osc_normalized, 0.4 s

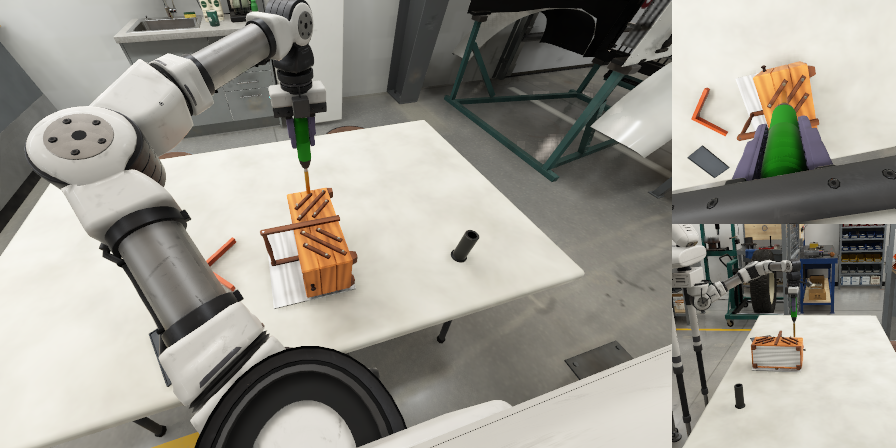R 790 -94 343, 0 0 -100, -2 -100 0, 32. Base. Head -16 49. Camera 245 -21 670, 63 -18 -76, -27 -96 0

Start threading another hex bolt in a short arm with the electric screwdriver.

[0.017, -0.011, -0.006, 0.000, 0.000, 0.000, 0.59, 0.000, 0.000, 0.000, 0.000, 0.000]
